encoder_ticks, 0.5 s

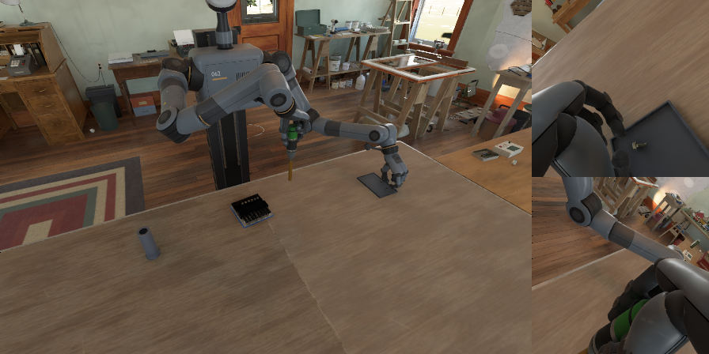R joints 67 25 -38 93 96 -91 -37, 501 82 300, -3 0 -100, -38 93 1, 25, tips 17 18 124, 24 58 125, 6 61 124, -14 43 56. L joints 17 22 24 78 26 -67 -20, 586 514 25, 0 0 -100, -100 -5 0, 5, tips 17 -31 108, 25 -61 109, 6 -44 75, -13 -40 67. Torso joints 646. Base. Camera 1181 -288 722, -74 30 -60, 38 92 -2
2805,2334,1611,3110,3141,1009,1628,25,17,18,124,24,58,125,6,61,124,-14,43,56,2239,2300,2316,2940,2339,1282,1821,5,17,-31,108,25,-61,109,6,-44,75,-13,-40,67,646,0,0,2048

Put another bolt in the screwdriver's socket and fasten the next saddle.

2806,2335,1612,3111,3141,1008,1630,10,18,47,116,24,47,122,6,43,114,-13,43,56,2234,2292,2313,2946,2334,1286,1826,5,17,-31,108,25,-61,109,6,-44,75,-13,-40,66,646,0,0,2048
